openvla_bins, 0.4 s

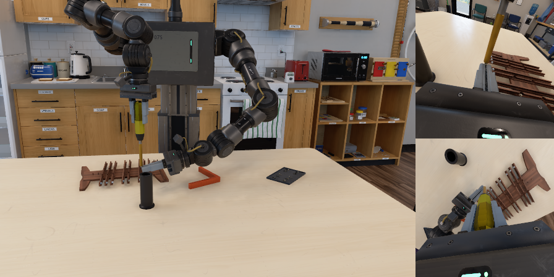R -227 -63 1160, -1 96 26, -96 -8 27, 29. L -216 105 1208, -95 25 -17, -24 -26 94, 2. Base. Camera 503, 2 -96 -27

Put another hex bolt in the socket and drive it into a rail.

128 129 127 129 100 121 0 128 128 128 128 128 128 0 128 128 128
